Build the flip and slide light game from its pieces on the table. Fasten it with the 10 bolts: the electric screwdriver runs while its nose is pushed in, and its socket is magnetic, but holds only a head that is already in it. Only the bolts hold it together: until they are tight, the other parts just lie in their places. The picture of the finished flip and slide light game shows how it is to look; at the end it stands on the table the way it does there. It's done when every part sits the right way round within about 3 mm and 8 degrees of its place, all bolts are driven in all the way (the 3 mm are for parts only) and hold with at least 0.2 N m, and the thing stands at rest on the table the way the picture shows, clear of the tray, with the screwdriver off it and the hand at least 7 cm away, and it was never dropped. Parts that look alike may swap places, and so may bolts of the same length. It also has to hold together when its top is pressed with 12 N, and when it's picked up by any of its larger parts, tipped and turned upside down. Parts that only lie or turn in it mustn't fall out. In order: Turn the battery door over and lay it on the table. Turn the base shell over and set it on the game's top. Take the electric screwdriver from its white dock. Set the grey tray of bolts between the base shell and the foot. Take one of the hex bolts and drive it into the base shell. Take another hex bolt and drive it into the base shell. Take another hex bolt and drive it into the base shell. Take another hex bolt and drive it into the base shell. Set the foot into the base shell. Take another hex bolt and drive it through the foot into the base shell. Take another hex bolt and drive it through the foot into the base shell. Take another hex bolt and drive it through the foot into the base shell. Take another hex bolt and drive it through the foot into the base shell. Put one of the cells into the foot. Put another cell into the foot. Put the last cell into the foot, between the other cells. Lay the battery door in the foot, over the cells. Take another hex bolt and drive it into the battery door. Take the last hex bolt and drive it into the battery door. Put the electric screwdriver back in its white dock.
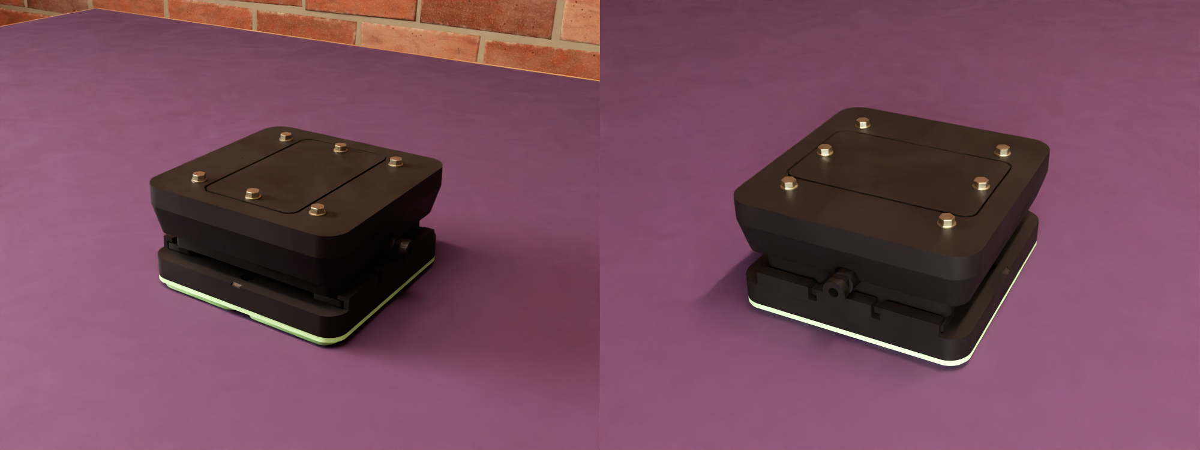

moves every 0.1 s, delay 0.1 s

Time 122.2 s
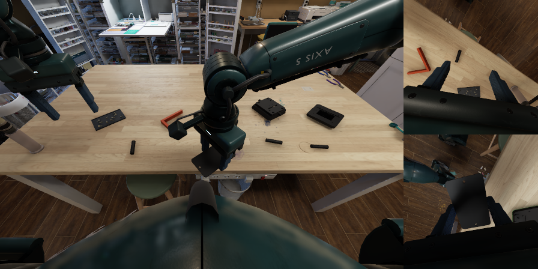C548 R509582304499600501440499580061e581501301 L423560322500600501406500466077e375534272 E500548

B500484500
B500487500
B500489500
B500491500
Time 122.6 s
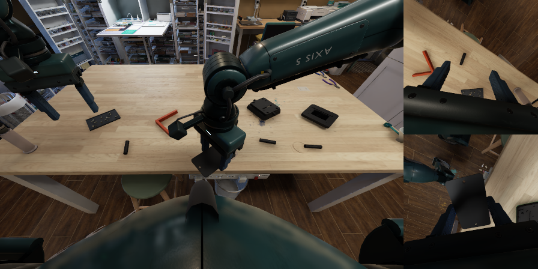C548 R509582304499600501440499580061e581501301 L423560322500600501406500466077e375534272 E500548

B500493500
B500496500
B500498500
B504496500
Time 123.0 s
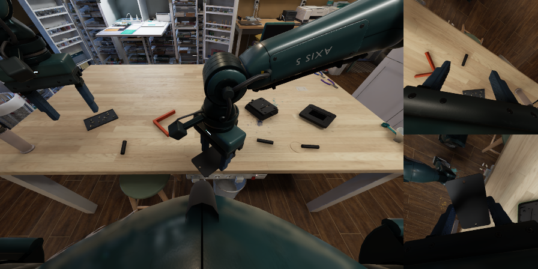C548 R509582304499600501440499580061e582501301 L423560322500600501406500466077e376534272 E500548

B511490500
B520482500
B527475500
B533470500
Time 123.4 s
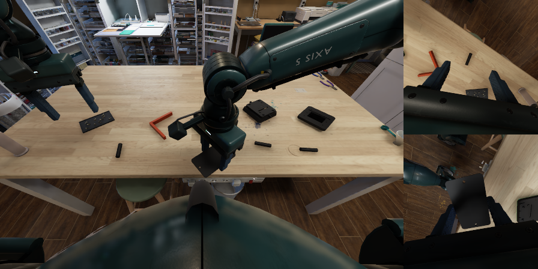C548 R509582304499600501440499580061e581501300 L423560322500600501406500466077e375534270 E500548

B537467500
B539465500
B538465500
B534468500
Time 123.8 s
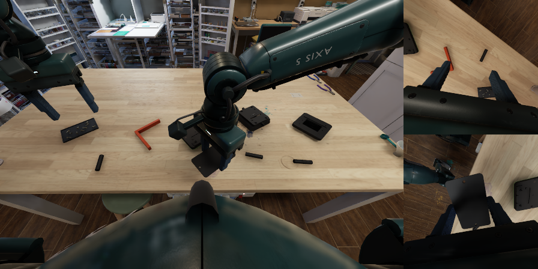C548 R509582303499600500440499580061e580501299 L423560322500600501406500466077e374534270 E500548

B530473500
B524478500
B517485499
B508492500
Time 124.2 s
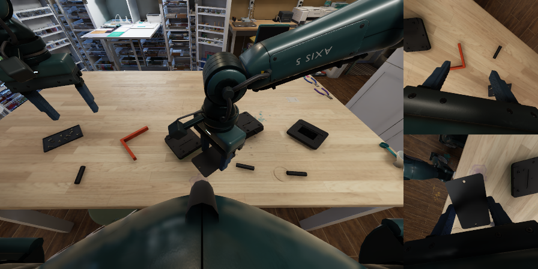C548 R509582303499600500440499580061e581501300 L422560322500600501406500466077e375534270 E500548

hold
hold
hold
hold
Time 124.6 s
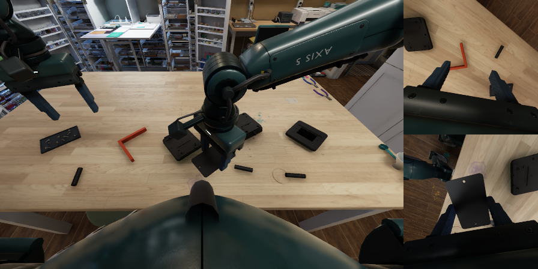C548 R509582304499600501440499580061e582501302 L423560322500600501406500466077e376534272 E500548

hold
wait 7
R500501500
R499505501
R498512501
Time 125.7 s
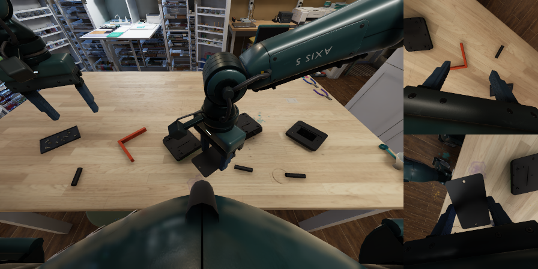C548 R509582304499600501440499580061e582501301 L423560322500600501406500466077e376534272 E500548

R496523501
R495534501
R494543501
R494547500
